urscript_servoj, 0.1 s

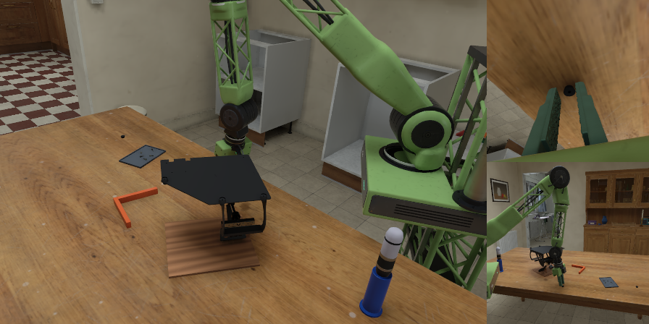R joints -7 47 142 25 -17 22, 601 37 12, 13 -11 -99, 64 77 0, 22. Torso joints 651. Base. Camera 311 1041 643, 21 -85 -48, -96 -26 5
servoj([-0.1235, 0.8125, 2.4718, 0.4302, -0.2946, 0.3882])
rq_move(201)
set_torso([0.651])
set_base([0.000, 0.000, 0.0000])

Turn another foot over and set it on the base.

servoj([-0.1253, 0.8275, 2.4714, 0.4091, -0.3082, 0.4121])
